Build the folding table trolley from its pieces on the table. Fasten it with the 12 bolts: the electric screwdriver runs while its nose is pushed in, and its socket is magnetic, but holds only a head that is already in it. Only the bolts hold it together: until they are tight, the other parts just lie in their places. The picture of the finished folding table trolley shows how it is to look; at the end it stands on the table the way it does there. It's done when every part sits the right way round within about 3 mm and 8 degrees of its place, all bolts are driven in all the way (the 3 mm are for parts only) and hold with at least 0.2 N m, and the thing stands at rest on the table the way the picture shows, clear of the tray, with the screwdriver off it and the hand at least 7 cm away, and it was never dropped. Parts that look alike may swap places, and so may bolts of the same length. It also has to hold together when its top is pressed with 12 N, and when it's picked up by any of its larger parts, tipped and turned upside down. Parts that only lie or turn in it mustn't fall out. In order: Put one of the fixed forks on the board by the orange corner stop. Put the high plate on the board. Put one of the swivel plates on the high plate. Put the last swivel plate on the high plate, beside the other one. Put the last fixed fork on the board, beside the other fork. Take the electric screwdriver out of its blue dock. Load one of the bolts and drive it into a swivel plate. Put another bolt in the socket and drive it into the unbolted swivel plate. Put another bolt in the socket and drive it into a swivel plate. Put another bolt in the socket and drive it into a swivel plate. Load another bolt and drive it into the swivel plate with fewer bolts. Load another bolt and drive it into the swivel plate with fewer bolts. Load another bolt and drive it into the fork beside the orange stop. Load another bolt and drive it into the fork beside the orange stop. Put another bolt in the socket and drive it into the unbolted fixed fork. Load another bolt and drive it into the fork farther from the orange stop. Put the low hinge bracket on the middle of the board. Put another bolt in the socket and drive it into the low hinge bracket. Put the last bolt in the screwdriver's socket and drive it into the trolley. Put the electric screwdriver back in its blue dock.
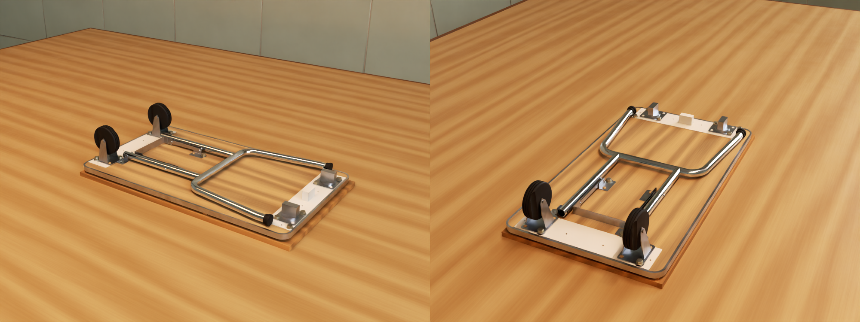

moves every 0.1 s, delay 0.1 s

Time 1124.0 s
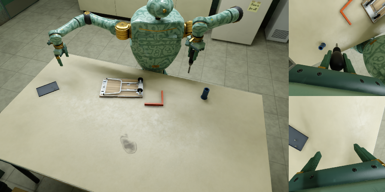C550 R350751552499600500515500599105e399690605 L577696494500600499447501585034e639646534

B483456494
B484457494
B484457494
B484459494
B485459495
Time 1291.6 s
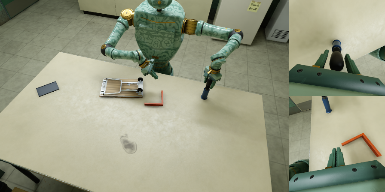C550 R530749501565574480470500404002e438726552 L615745481499600499453500588052e660687539

hold
hold
hold
hold
hold
hold
hold
hold
hold
L500499500
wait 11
R499499501500500500506 L500499501
R495497503501501501500 L500495501
R489495506502503502511 L500490501
R479491511505505503500 L500482501
R471488515507507504514 L499475501
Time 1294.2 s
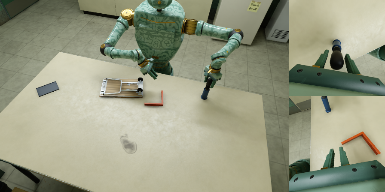C550 R527748503563575480468501405017e436724553 L616743481499600499453500588052e660686539

R464486518509509506500 L499469500
R459487521510511507512 L501465500
R458487521511511507500 L501468500500500500500
R457486522511512507506 L501473500
R456486521510512508500 L501482500
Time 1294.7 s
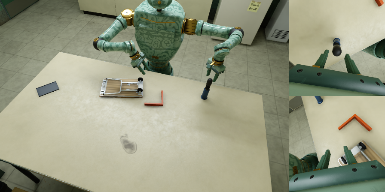C550 R508741512552584483452512413043e423716560 L616727481499600499453500588052e659683539

R455487521510512508500 L500489501
R454485521509512508500
R454484523509512508500 L500499501
R455485523508513508500
R455486523508513508500
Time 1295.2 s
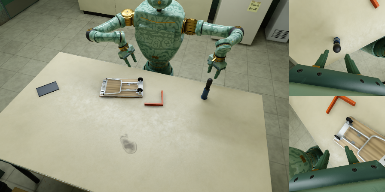C550 R484733523536592487431517429049e410704572 L616721481499600499453500588052e659681539

R456486522508513508500
R456486521508514509500
R457485522506514509500
R456483524506513509500
R455483524506513509500 L500499501
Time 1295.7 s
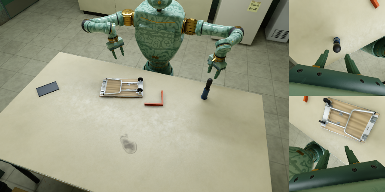C550 R460726535519598492414513451049e402694587 L616722481499600499453500588052e659681539

R454484522505514509500
R458485520505513509500
R465486517504510508500
R476491512503507505500
R485496507502505503500
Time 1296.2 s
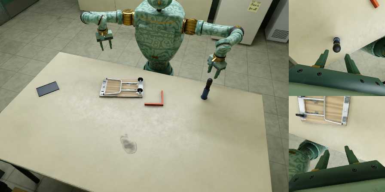C550 R438717546503600497404502473049e399687603 L616721481499600499453500588052e659681539

R492498503
hold
hold
R500500500500500501500
hold
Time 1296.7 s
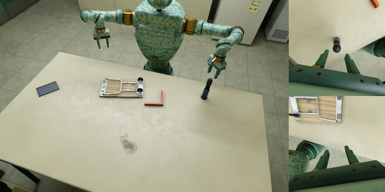C550 R434716547501600499403501477049e398686605 L616721481499600499453500588052e659681539

hold
R500499501
hold
hold
hold
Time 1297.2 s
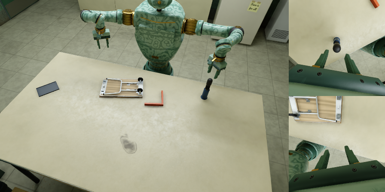C550 R434716547500600499403500477049e398686605 L616721481499600499453500588052e659681539

hold
hold
hold
hold
hold
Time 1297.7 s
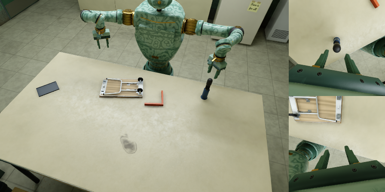C550 R434716547500600499403500477049e398686605 L616721481499600499453500588052e659681539

done
